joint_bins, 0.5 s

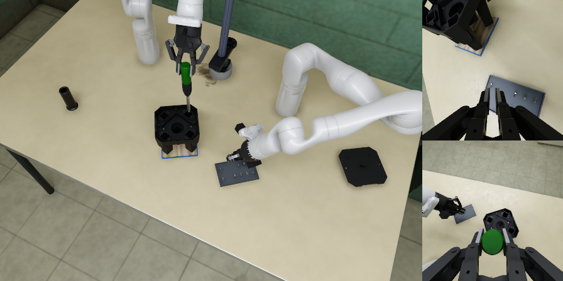R joints 22 11 -54 93 38 68 109, 350 33 1146, 50 13 -86, 23 -97 -1, 31. L joints -57 71 -85 118 53 51 79, 425 242 862, -1 -53 -85, -80 51 -32, 10. Camera 1017 433 1987, -47 -22 -85, -43 90 1

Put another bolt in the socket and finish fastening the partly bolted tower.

116 110 128 165 118 101 120 0 187 89 154 136 165 156 120 24
